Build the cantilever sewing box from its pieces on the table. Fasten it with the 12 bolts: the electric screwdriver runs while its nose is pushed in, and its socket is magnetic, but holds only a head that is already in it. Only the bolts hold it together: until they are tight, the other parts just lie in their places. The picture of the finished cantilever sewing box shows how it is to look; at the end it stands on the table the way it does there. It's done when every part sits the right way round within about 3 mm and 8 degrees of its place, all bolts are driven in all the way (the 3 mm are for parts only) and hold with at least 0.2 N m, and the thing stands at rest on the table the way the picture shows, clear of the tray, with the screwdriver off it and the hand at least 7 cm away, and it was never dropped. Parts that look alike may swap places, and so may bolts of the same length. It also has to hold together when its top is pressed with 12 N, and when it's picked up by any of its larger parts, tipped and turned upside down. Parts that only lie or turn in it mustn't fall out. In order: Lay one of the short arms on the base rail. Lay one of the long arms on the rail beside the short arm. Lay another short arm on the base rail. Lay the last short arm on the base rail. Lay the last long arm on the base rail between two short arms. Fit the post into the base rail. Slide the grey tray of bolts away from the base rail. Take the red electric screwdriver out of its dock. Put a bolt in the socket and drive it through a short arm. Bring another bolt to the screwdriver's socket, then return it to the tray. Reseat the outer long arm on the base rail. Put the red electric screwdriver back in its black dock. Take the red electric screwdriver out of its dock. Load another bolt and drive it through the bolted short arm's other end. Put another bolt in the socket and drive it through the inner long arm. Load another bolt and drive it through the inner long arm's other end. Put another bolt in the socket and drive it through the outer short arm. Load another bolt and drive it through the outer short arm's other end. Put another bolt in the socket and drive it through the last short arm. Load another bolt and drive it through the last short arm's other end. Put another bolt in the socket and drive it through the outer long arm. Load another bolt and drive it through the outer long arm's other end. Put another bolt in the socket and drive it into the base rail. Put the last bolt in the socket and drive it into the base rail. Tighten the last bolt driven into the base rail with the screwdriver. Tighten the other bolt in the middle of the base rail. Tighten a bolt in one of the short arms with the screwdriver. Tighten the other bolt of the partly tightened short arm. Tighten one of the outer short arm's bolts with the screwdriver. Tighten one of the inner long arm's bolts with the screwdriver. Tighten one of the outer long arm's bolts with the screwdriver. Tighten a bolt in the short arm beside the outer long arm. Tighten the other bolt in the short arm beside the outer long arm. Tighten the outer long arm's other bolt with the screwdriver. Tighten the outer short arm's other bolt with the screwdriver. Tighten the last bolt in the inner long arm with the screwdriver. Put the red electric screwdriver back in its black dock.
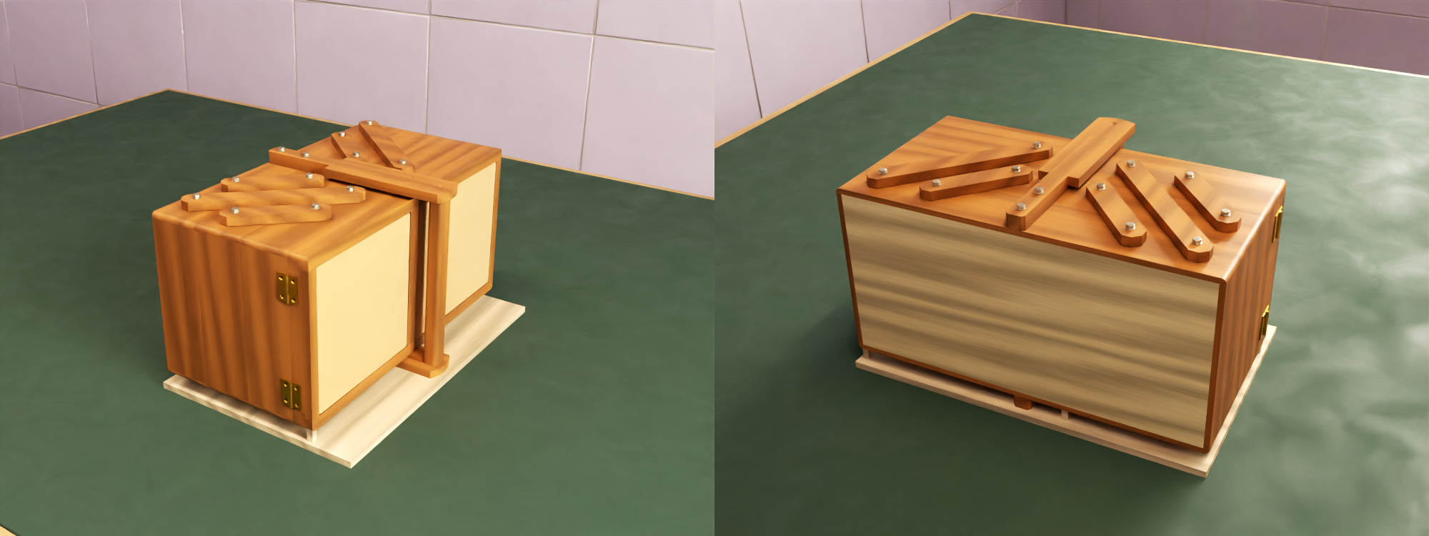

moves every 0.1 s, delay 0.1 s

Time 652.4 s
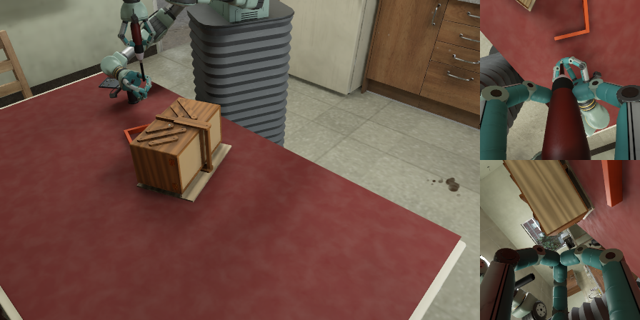C538 R408677587570512429557550565001t500491632i507504633m493504633e405650685 L409631589500600498427499431027t500525632i517491631m483491631e458571541

hold
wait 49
R497497506t500505496i496497497m503497497
R489496513500500501500t500507495i494496495m505495495
R482495523502498504500
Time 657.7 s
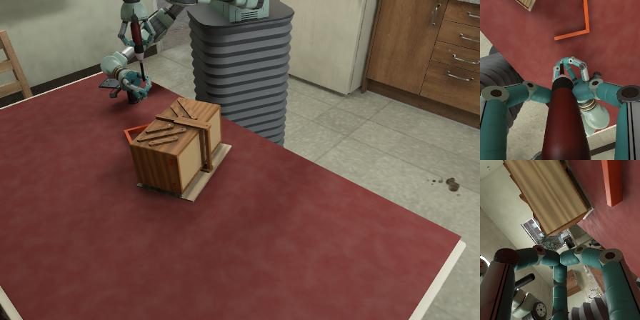C538 R408677587570512429557550565000t500491632i507504633m493504633e405650685 L409631589500600498427499431027t500525632i517491631m483491631e458571541

R478493531505496508500m505495496
R478491537508494513500
R480489539510492517500i495496496
R482488539512491520500
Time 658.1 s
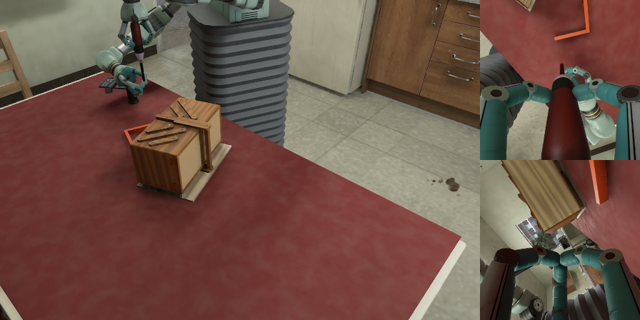C538 R402676594571519432553550568000t500492632i507504633m494504632e400647690 L409631589500600498427499431027t500525632i517491631m483491631e458571541

R483487539512490521500
R483488540513490521500
R482491541513491521500
R480496542513491522500
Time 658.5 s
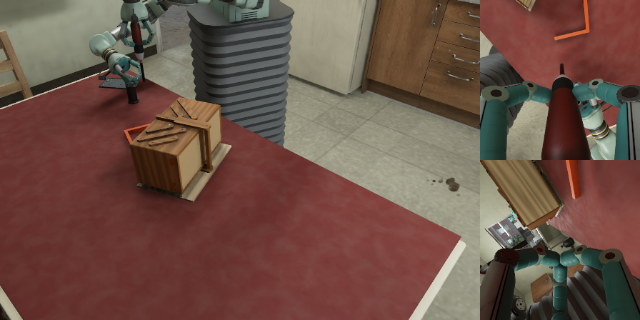C538 R396674606570541442535550579000t500492632i507504633m494504632e392638699 L409631589500600498427499431027t500525632i517491631m483491631e458571541

R478502542513491522500
R477507542513491522500t500507494
R476509541512492522500i495496497
R475511541512492522500
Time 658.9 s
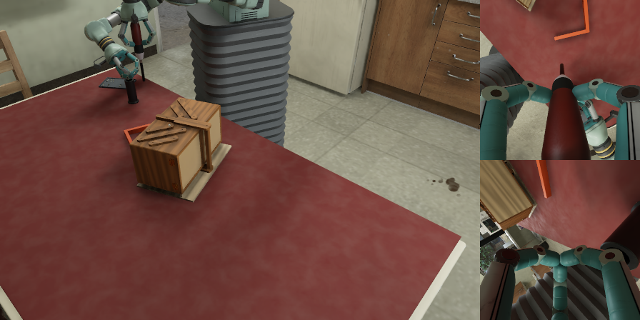C538 R390674618563564455517545588000t500492632i507504633m494504632e387628706 L409631589500600498427499431027t500525632i517491631m483491631e458571541

R474514542512492523500
R473516542512492523500i496496497
R472518543512493523500e495485516
R471518544512493523500
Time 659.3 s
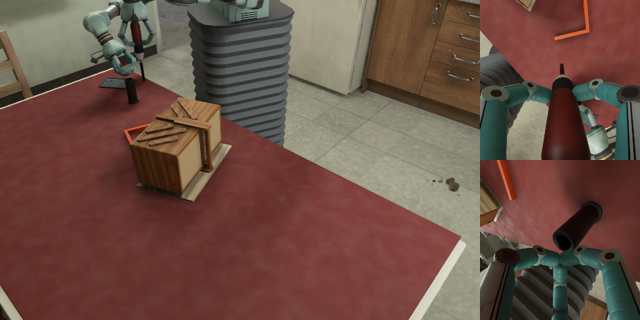C538 R382679631549581469501535594000t500492632i507504633m494504632e384621712 L409631589500600498427499431027t500525632i517491631m483491631e458571541

R471519545512493523500
R470520546511493523500
R469521546511493523500
R468522547510493524500
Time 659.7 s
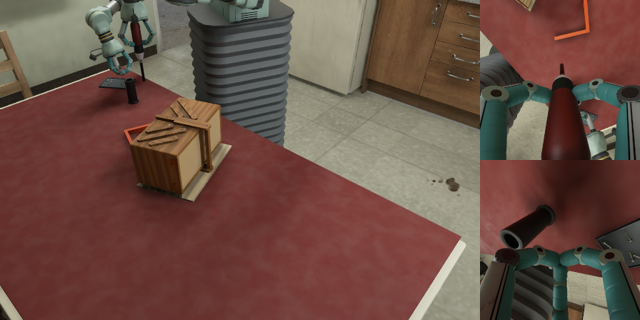C538 R372686645531594483487522597000t500492632i507504633m494504632e383617718 L409631589500600498427499431027t500525632i517491631m483491631e458571541

R468522548510493524500
R469523548510493524500
R469523547509493523500
R474525539508494520500
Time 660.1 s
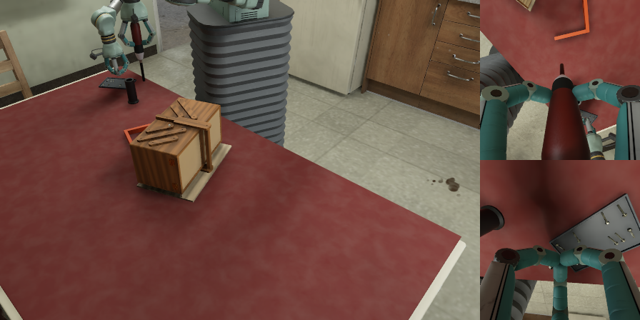C538 R362693659508600495477507597000t500492632i507504633m494504632e383615725 L409631589500600498427499431027t500525632i517491631m483491631e458571541

R482528528505496514500
R490530516503497509500
R496529508
R499524504501499502500t500504497i498498499m502497498
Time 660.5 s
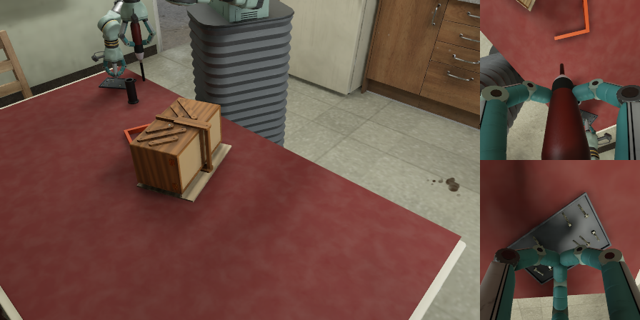C538 R354702670490600502471495596000t500492632i507504633m494504632e384618730 L409631589500600498427499431027t500525632i517491631m483491631e458571541

R501516502t500500501i499500500m501500500
Rt500498500i501501500m499501500
Rt500497500i503502500m497502500
Rt500496500i504502500m496502500
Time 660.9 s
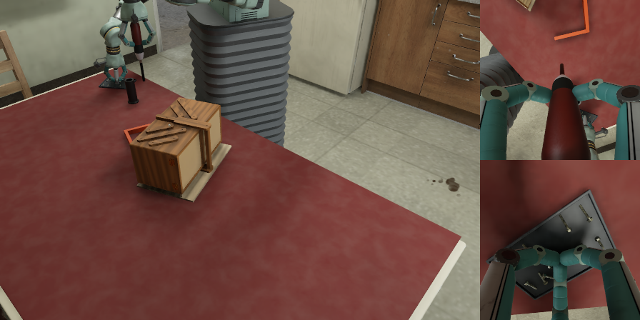C538 R354708670490599503471494595002t500491632i508504633m493505633e385620729 L408631589500600498427499431027t500525632i517491631m483491631e458571541

R501499500i503502500
R501499500
hold
R501498500t500499500i501501499m498501500
R501496500
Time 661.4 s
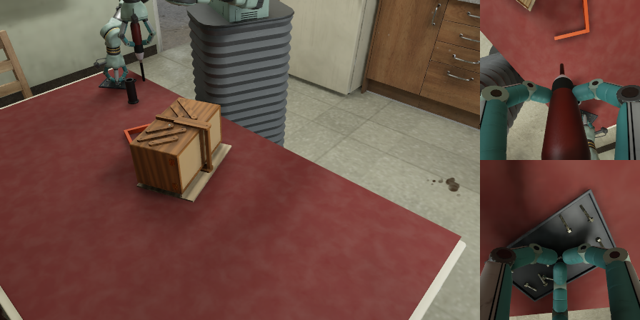C538 R354708670489599503471494595009t500487633i511506633m489506633e385621729 L408631589500600498427499431027t500525632i517491631m483491631e458571541

R501491500t500499500
R501483501i501500500
R504473502
R510464503
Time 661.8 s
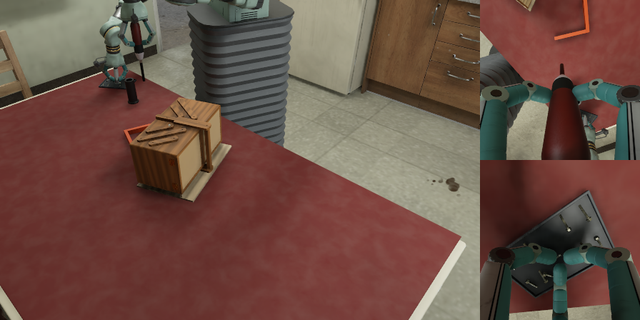C538 R354705670489599503471494595012t500486633i512507632m488507633e384618730 L408631589500600498427499431027t500525632i517491631m483491631e458571541

R516460503
R521461503
R519469503
R514479502
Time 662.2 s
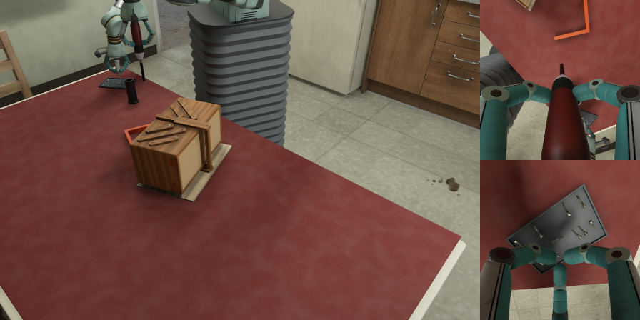C538 R359694671489599502471494595012t500486633i512507632m488507633e384612734 L409631589500600498427499431027t500525632i517491631m483491631e458571541

hold
hold
hold
hold
hold
